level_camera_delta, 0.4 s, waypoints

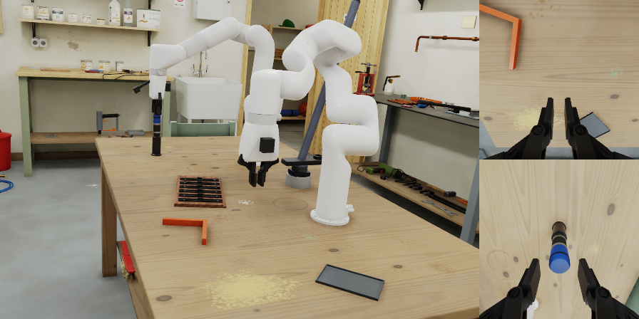R -348 345 2003, -2 100 -1, -36 0 93, 52. L 75 368 1168, 0 100 0, 93 0 36, 15. Camera 560, 2 27 96, 100 -7 0

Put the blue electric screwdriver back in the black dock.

R499464499500500499500 L500500500
